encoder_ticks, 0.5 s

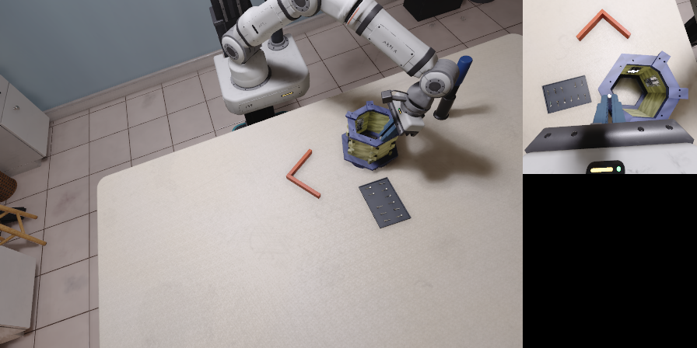R joints -37 45 71 -15 83 139, 562 310 149, -10 -39 -92, -99 14 5, 6. Torso joints 419. Base. Camera 1062 -42 937, -53 -2 -85, 23 96 -17
1626,2563,2857,1883,2994,3625,6,419,0,0,2048

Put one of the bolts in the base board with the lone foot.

1626,2565,2857,1883,2993,3625,21,419,0,0,2048
